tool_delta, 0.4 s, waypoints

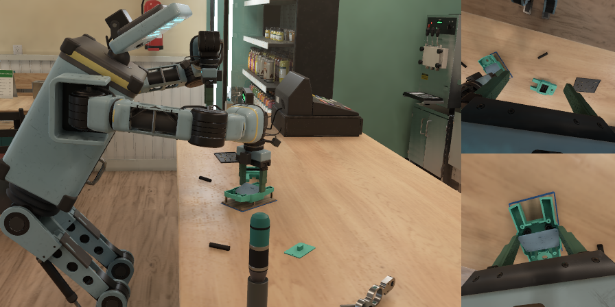R 80 522 1583, 0 100 1, 68 1 -74, 78. L -71 290 1767, 0 100 0, -11 0 99, 110. Base. Camera 578, 1 26 97, 100 -2 0

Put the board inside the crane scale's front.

R499501501500500500515 L500500500
